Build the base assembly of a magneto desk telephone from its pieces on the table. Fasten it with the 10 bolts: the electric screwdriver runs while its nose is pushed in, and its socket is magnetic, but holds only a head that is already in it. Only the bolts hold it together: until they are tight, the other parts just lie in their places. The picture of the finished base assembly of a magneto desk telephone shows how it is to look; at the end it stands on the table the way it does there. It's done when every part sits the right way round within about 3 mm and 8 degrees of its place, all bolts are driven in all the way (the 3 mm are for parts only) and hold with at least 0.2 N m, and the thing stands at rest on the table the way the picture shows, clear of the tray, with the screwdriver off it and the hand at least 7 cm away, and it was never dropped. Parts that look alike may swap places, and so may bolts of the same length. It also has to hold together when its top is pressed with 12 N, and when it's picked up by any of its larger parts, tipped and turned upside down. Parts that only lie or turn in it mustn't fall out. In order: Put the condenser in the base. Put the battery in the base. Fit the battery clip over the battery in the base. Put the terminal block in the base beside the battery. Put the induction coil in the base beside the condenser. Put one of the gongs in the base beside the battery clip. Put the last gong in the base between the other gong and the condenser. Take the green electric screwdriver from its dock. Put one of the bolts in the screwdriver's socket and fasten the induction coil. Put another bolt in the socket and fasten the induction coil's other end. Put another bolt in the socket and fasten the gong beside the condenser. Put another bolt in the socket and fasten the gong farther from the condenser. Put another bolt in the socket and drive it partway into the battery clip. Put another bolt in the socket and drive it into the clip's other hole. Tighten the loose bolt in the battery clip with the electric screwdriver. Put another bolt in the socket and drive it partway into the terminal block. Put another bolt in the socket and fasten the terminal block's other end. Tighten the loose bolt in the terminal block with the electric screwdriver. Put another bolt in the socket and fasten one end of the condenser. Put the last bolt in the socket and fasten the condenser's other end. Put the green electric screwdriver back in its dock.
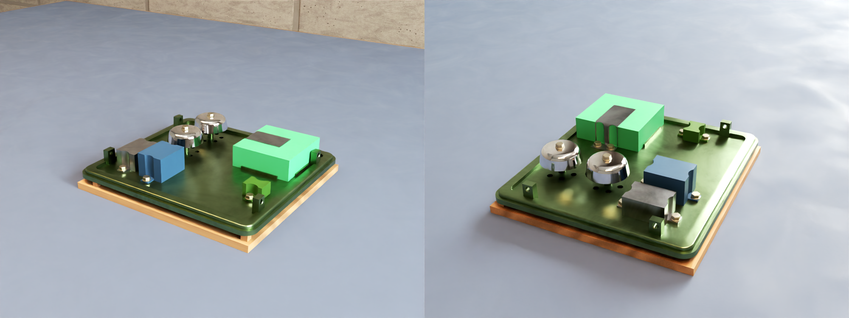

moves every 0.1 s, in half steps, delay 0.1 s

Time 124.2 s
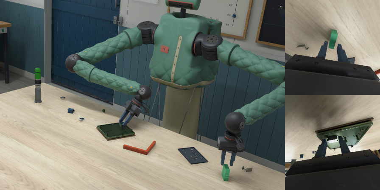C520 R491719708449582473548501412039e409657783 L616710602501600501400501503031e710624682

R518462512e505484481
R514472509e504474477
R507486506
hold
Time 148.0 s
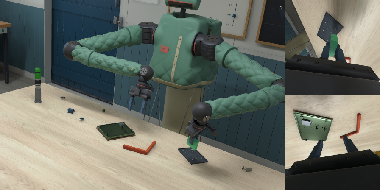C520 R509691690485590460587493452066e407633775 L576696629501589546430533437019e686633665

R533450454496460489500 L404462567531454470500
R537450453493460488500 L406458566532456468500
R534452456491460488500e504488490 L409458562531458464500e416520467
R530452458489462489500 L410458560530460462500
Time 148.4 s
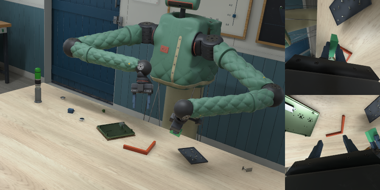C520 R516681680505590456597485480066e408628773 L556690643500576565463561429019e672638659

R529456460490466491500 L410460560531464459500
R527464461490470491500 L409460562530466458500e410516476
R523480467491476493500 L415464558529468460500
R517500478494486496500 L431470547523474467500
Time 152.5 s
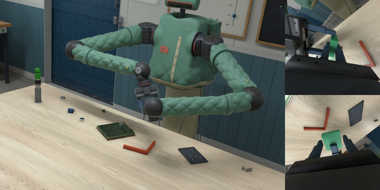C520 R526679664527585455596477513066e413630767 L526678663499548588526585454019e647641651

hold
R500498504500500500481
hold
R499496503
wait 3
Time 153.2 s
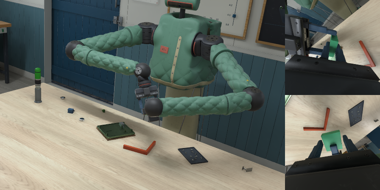C520 R527679664527585455596477513066e413631767 L526678663499548588526585454019e648641651

hold
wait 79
L499496503500500500514
L499496503500500500510
hold
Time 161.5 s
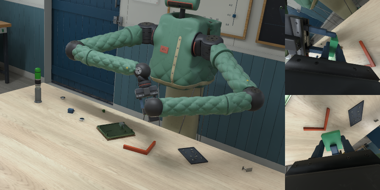C520 R526679664527585455596477513053e413631767 L526678663499548588526585454019e648641651

hold
L501496502
L501490493
L504482479499498498531
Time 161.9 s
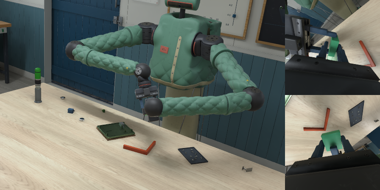C520 R527680664526586455596477513053e413631767 L526678663499548588526585454029e647641651

L524482458493496494500
L549488444487494488500
R496496506501500502500 L576504452480488482500e546472507
R490500508501498504500 L594520471476484477500
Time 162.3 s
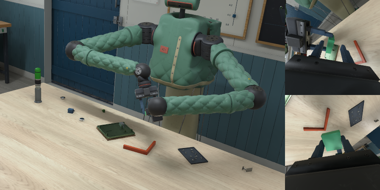C520 R527680664527585455596477513053e413631766 L531676655499551586531582451060e650638651

R480506510502494506500 L608528478473482476500
R469516514505492507500 L608530478473480476500
R452524519508490510500e485492517 L610530473473480476500e583474529
R442532523509488512500 L610532473474480478500
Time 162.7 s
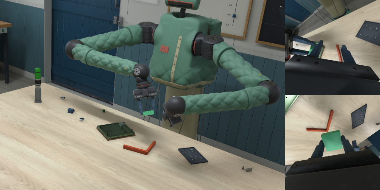C520 R523682665525588458597480515053e411630768 L552681648498566575550566444060e669632656

R436532523510486513500 L611530470472478479500
R439532525510486515500 L610530469473476481500
R441530524510486515500 L609528471473476481500
R441532526510486513500e489494515 L608530474474474483500
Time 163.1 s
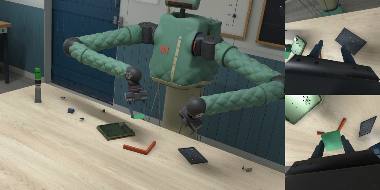C520 R511690669520592467596488523053e407628773 L574688642498579561567546442060e688627665

R438534527512484513500 L610530473472474483500
R435532526512484513500 L612530472473474485500
R437532525512486513500 L608530474473474485500
R441532524512486513500 L605532477473472487500
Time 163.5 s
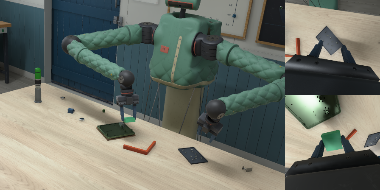C520 R498698674514596476594495533053e404626778 L597695636498589545582527450060e705622676

R438532523513484512500e496496506 L603532478472472490500
R435530522513484510500 L606530475472470490500
R442528521510486509500 L605526473473470491500
R450534520510488509500 L610522469471470492500
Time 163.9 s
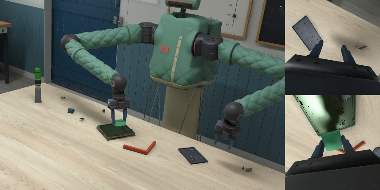C520 R486705678508599486590499543053e402625782 L619702630498596527592512463060e718617689

R469534515507492506500 L607524470472472494500
R480536508504496505500 L605528473473470496500
R491532504e508514488 L586536478478474498500e524492533
R494526502 L563540481482482499500
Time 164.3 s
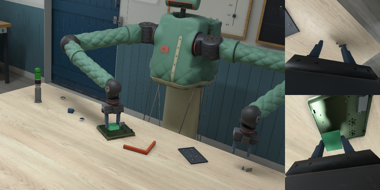C520 R478713681504600492587500548053e401627783 L641708624499600508598502483060e728610702

R498514501500500500500 L532536489491490499500
R499508503 L512526497
L499514503
hold
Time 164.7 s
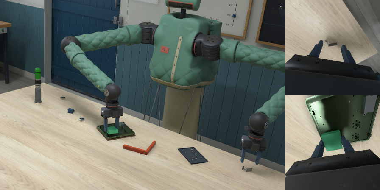C520 R478718681504600493587500549053e402629783 L650716621499600500600501492060e731610705

hold
hold
hold
hold
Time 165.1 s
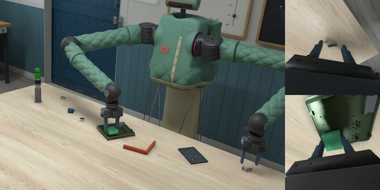C520 R478718681504600493587500549053e402629783 L650717621499600500600501492060e731610705

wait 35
R501496502
R501500502
R503502501
R503502503
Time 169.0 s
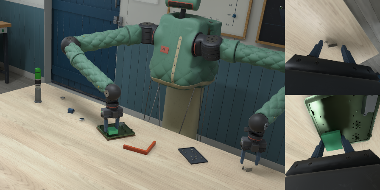C520 R478719681504600493587500549053e402629783 L650717621499600500600501492060e730610705

R501500504
R500498504
R498496505
R499496507
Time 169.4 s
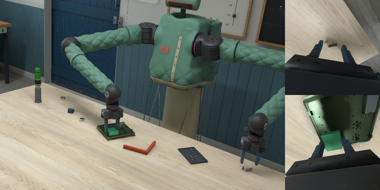C520 R478720681504600493587500549053e402630782 L650717621499600500600501492060e730610705

R499496507
R500498504503500501500
R500500504506500504500
R500500504509500505500
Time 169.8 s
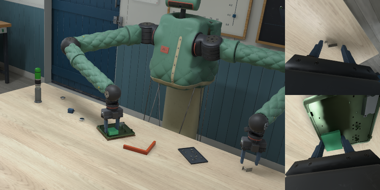C520 R478720682504600493587500549053e402630783 L650717621499600500600501492060e730610705

R500502504509500505500
R499502503509500505500
R499502503506500504500
hold
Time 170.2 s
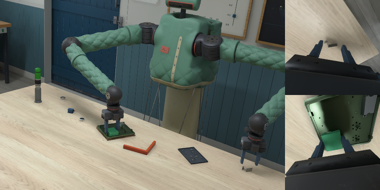C520 R478720682500600500587500549053e404629779 L650717621499600500600501492060e730610705

R496500501
R494500502
hold
R496500501
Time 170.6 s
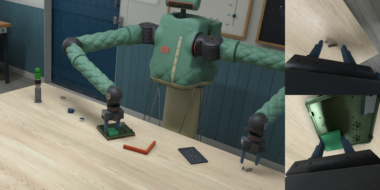C520 R478721681499600502587500549053e405629778 L650717621499600500600501492060e730610705

hold
hold
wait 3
R497500503500500500514
R497500503500500500508
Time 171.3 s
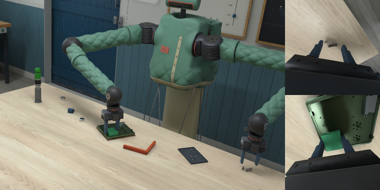C520 R478721681499600501587500549053e405629778 L650717621499600500600501492060e730610705

R499500503
R501490502
R501480502
R501466502
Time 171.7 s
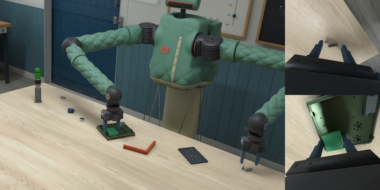C520 R477720681499600502587500549061e404629778 L649717621499600500600501492060e730610705

R499456503e503476492
R498456501 Le494506490
R498468501
R501486504
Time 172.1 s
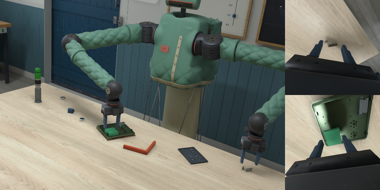C520 R477713681499600501587500549061e404624778 L650717621499600500600501492060e730609704

hold
hold
hold
hold
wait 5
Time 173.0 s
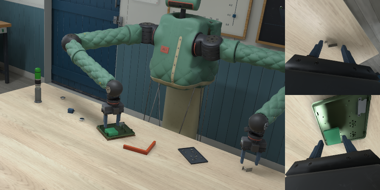C520 R477711681499600502587500549061e403624779 L650717621499600500600501492060e730610705

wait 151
L498500501
L497510497
L494520496
L494526496502498499500
L497526497
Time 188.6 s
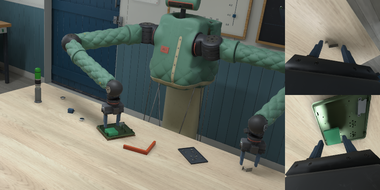C520 R477711681499600502587500549061e403624779 L649720620499600500600501492060e729611703

L499520498
L501512502
hold
hold
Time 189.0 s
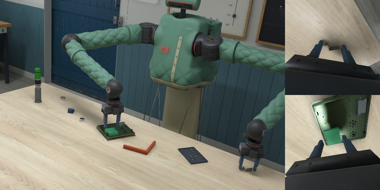C520 R477711681499600502587500549061e403624778 L649725619499600501600501493060e728612701

hold
L498496501499500498483
hold
L499496503500500500500
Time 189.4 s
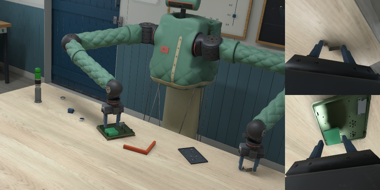C520 R477711681499600502587500549061e403624779 L648725619500600501600500493060e728612701

hold
hold
L501496502
hold
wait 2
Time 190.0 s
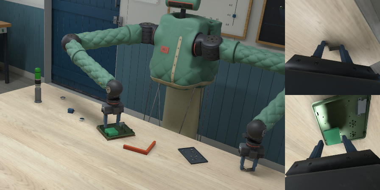C520 R477711681499600502587500549061e403624779 L649725619500600501600500493047e728612701

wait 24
R499494503 L501486502
R499488503498500501471 L502470499
R503480503500502500500 L483454507501508504500
R509472501499508498500 L452442521507522508500
R517470500500516494500 L421448538510538515500
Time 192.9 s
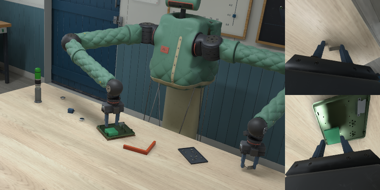C520 R477710681499600501588500548038e403623779 L648720619499600501600501491047e729611702

R525470497499524487500e505502491 L401464544513548521500
R531472496502530484500 L392478548512554525500
R535468497502534484500 L390478548512554530500
R535468497504534483500 L389478551510554530500e465516456
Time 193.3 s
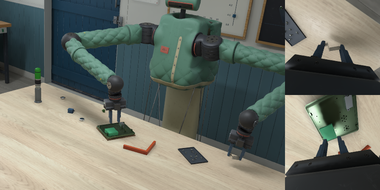C520 R482704680507600501594493534032e403623779 L629713627488599511591516461047e726613699

R535468495504534483500 L389478551510554530500
R532468494504534483500 L388474554507552534500
R535472495507534484500 L391474557505552535500
R535470495507534484500 L397472554502548536500
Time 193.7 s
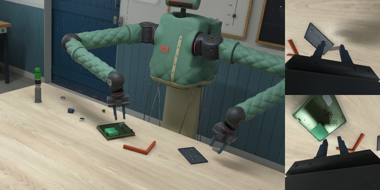C520 R489698679518598501598482510032e404624778 L606709637474593525564536432047e720616691

R536468494509534484500 L392476552500548539500e456522455
R535470495509532484500 L393478550499546539500
R536470494509532484500 L389476551497546542500
R537474496510534483500 L390474553496546543500e444532451
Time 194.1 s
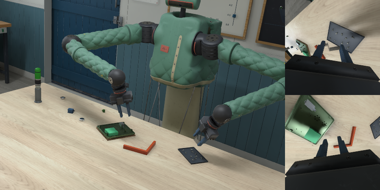C520 R496692677529596501595471486032e404625777 L584704647461584537526548417047e713620684

R536468494510532483500 L391468550496544543500
R536468494512532482500 L392464548492542544500
R537468496513532484500e511508485 L393468549492538549500
R535472497513530484500 L396472548490534549500e441538461
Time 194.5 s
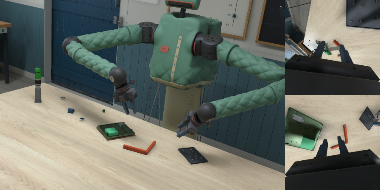C520 R504687675541591500584463462032e405628776 L561699658451572548483547413047e703626676

R535470497513528484500 L395478551488534550500
R533476497514524486500 L393478550486532551500
R531484496513520488500 L397482550486530551500
R527496498509516490500 L407482542486528546500e430556470
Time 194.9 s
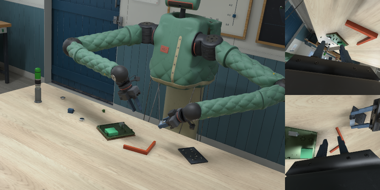C520 R511682674550587500571459442032e407629775 L540694667441557556449527419047e692634669

R522506500504510494500 L416482534489524541500
R514510503 L434482524491518532500
R508508503 L458490519496510521500
R503504503 L480492510496504512500
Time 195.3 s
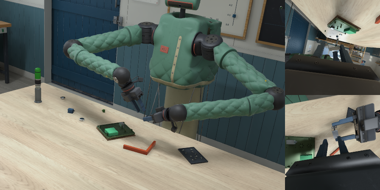C520 R516683673554584500564459435032e408631773 L522691674436544563431503428047e680644664

hold
hold
hold
hold
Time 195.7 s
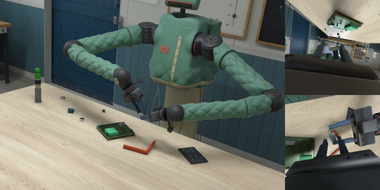C520 R516684673554584500564459435032e408632773 L520690675435542564429498429047e678646664

hold
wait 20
R505504502
R514514503
R519520503501498502500e516508481
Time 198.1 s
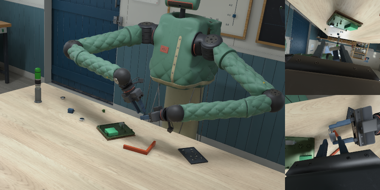C520 R516684673554584500564459435032e408632773 L520690675435542564429498429047e678646664

R516518502
R510510503
hold
hold
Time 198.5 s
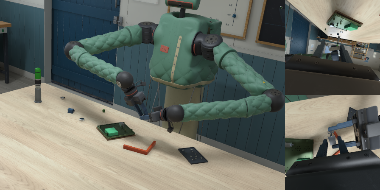C520 R520688673553585501565460435032e410633771 L520690675435542564429498429047e678646664

R499496503
hold
hold
R499496503500500500483
hold
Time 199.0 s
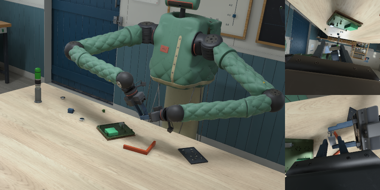C520 R520688673553585500565460435032e410633771 L520690675435542564429498429047e678646664

hold
hold
hold
R501498502
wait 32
L499498503500500500515
L499498503500500500511
hold
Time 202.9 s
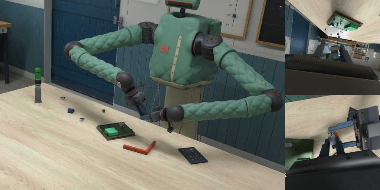C520 R520688673553585501565460436020e410633771 L520690675435542564429499429047e678646664

hold
L500496504
L506492498
L513488488
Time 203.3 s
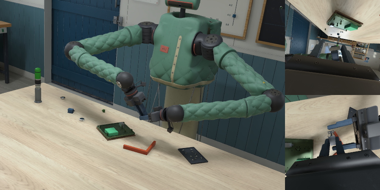C520 R520688673553585501565460435020e410633771 L520690675435542564429499429058e678646664

L532482478493500494500
L550480474486500486500e524460501
R488502507500502506500 L557488481475500476500
R471510509503506512500 L555504497466500464500
